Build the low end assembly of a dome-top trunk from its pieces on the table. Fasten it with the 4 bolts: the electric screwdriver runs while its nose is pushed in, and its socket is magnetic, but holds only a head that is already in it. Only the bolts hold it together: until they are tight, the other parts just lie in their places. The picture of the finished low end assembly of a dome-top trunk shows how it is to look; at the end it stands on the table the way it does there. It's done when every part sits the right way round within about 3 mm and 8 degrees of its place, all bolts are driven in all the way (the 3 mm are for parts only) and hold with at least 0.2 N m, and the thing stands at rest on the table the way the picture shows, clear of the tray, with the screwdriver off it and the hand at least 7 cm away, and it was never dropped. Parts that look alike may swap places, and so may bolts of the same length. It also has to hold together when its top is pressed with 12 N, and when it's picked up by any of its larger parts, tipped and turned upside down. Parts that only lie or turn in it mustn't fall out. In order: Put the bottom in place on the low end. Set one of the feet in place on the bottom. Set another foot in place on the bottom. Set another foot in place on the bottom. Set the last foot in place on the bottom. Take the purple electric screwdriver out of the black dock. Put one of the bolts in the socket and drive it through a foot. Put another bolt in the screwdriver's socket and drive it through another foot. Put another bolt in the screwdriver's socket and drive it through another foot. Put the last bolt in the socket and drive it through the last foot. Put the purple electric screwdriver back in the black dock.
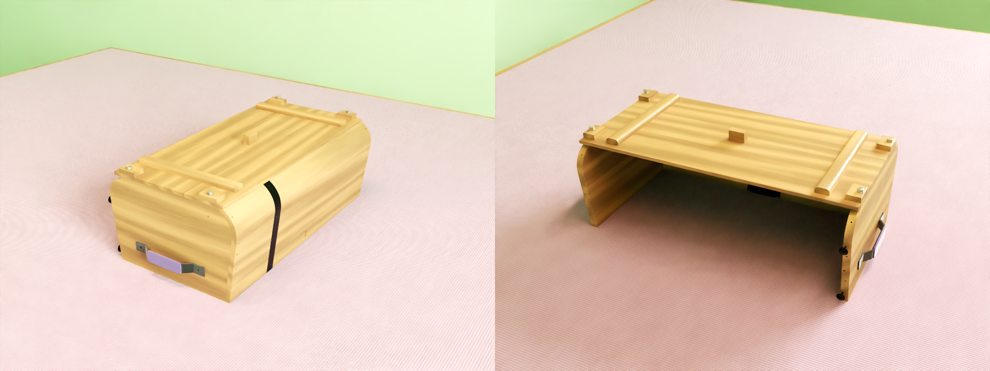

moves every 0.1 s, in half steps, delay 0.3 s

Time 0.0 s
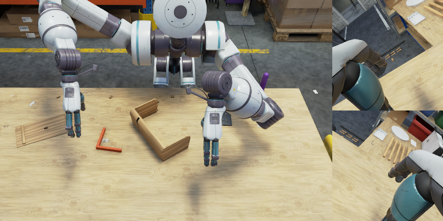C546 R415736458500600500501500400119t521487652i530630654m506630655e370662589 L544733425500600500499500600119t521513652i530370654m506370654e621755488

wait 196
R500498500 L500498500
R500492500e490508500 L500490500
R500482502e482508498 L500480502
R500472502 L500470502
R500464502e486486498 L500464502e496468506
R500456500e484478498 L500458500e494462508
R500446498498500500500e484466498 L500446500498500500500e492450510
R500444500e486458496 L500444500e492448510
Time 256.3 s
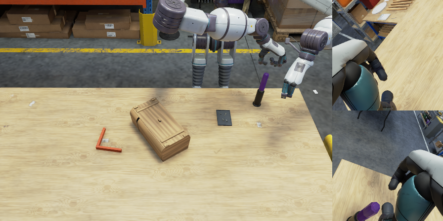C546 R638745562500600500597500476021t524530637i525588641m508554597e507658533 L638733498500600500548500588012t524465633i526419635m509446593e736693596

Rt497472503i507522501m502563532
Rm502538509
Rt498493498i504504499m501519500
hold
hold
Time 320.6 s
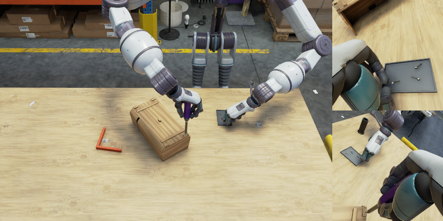C546 R528749481497600499598504519020t523537653i533576654m509579654e448664562 L594811525500599516593494537000t524457633i527427635m509446593e706738593

hold
hold
hold
hold
hold
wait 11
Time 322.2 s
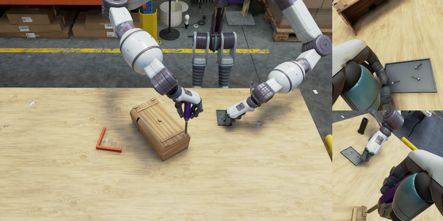C546 R528749481497600499598504519020t523537653i533576654m509579654e448664562 L594811525500599516593494537000t524457633i527427635m509446593e706738593

hold
R500500502
R500502506
R500502506
R500502504
R502502500
R500504500
R500502500
hold
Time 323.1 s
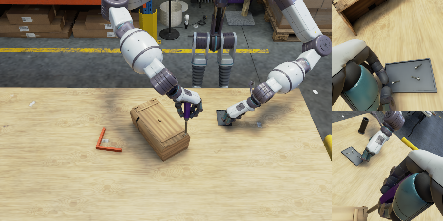C546 R528750481497600499598504519020t523537653i533576654m509579654e448664563 L594811525500599516593494537000t524457633i527427635m509446593e706738593

R500500500
R500502500
hold
R502500500
R502500500
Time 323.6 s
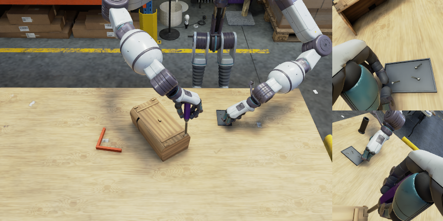C546 R528751481497600499598504519020t523537653i533576654m509579654e448665563 L594811525500599516593494537000t524457633i527427635m509446593e706738593

R500504502
R500504500
R500504500
R500502500
hold
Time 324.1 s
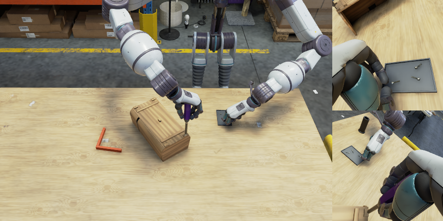C546 R528752481497600499598504519020t523537653i533576654m509579654e448665562 L594811525500599516593494537000t524457633i527427635m509446593e706738593

hold
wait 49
R500500500t500520494i499493498m499488495
R500502500t502531489i498487496m498483492
R500504500t502532488i498487495m498482492
R500506500t502533487i498486495m499481491
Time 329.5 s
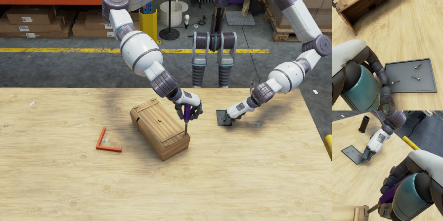C546 R528753481497600499598504519019t523538653i533576654m509579654e448666562 L594811525500599516593494537000t524457633i527427635m509446593e706738593

R498508500
R498508500
R500508500
R500508500e500496498
hold
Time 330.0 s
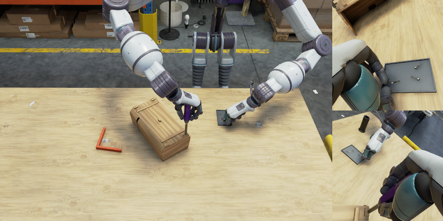C546 R528753481497600499598504519018t523538653i534575654m509578654e448666562 L594811525500599516593494537000t524457633i527427635m509446593e706738593

hold
hold
R498508500
hold
R500508500500502500500
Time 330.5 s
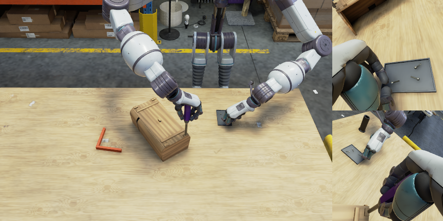C546 R528754481497600499598504519018t523538653i534575654m509578654e448665562 L594811525500599516593494537000t524457633i527427635m509446593e706738593

hold
hold
hold
R500508500
hold
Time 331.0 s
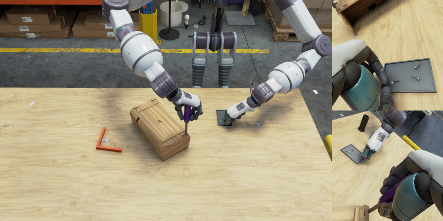C546 R528754481497600499598504518018t523538653i534575654m509578654e448666562 L594811525500599516593494537000t524457633i527427635m509446593e706738593

hold
R498508500
hold
hold
R500508500
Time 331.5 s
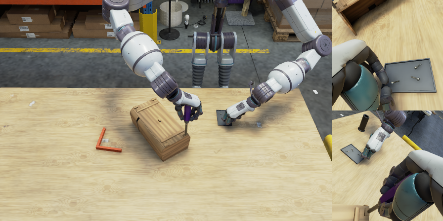C546 R528754481497600498598504518018t523538653i534575654m509578654e448666562 L594811525500599516593494537000t524457633i527427635m509446593e706738593

hold
hold
hold
R500510502
hold
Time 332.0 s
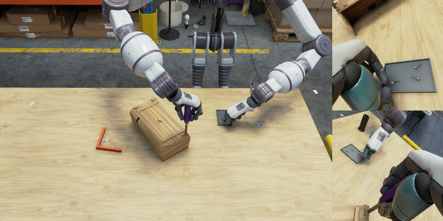C546 R528754481497600499598504518018t523538653i534575654m509578654e448666562 L594811525500599516593494537000t524457633i527427635m509446593e706738593

hold
R498508500502502500500
hold
hold
R500510502500500500500
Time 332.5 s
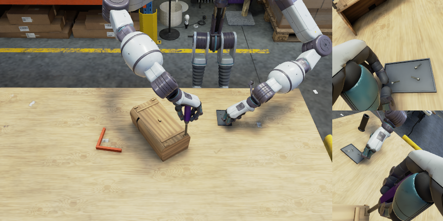C546 R528755481496600499598504517018t523538653i534575654m509578654e448666562 L594811525500599516593494537000t524457633i527427635m509446593e706738593

hold
hold
R498510500
hold
hold
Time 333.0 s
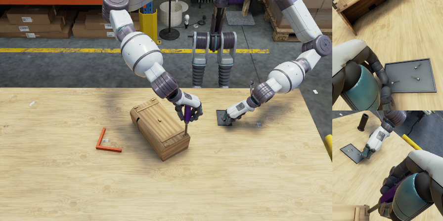C546 R528755481496600499598504517018t523538653i534575654m509578654e448666562 L594811525500599516593494537000t524457633i527427635m509446593e706738593

hold
R498510500
Ri497486495
R498510502
hold
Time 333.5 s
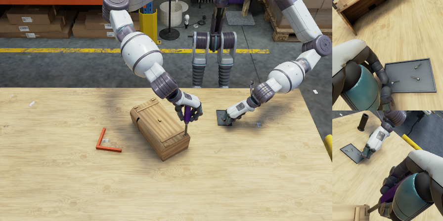C546 R528755481497600499598504517018t523538653i534575654m509578654e448666562 L594811525500599516593494537000t524457633i527427635m509446593e706738593

R498510502500502500500
hold
hold
R500512500
hold
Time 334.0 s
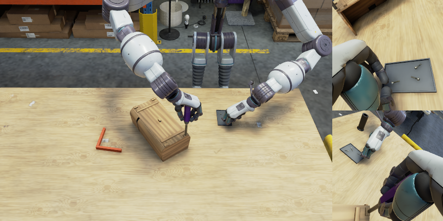C546 R528755481497600498599504517018t523538653i533576654m509578654e448666562 L594811525500599516593494537000t524457633i527427635m509446593e706738593

hold
Rt504533488i498487496
R500500498500500500500t512533488i499491497m498479491
R500498498t518533489i499494498
Rt521534489m498478491
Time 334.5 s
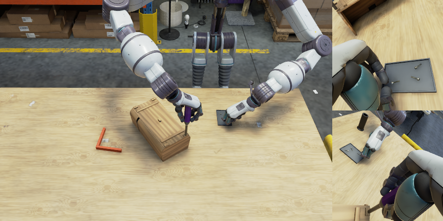C546 R528756481496600499598504517016t510538652i533570653m510580654e448667562 L594811525500599516593494537000t524457633i527427635m509446593e706738593

Rt511534488i497489496m499479491
Rt506533487i497487495m499480491
Rm498482491
Rt502531489i497487495m498483492
Rt501526491i498489496m499485493
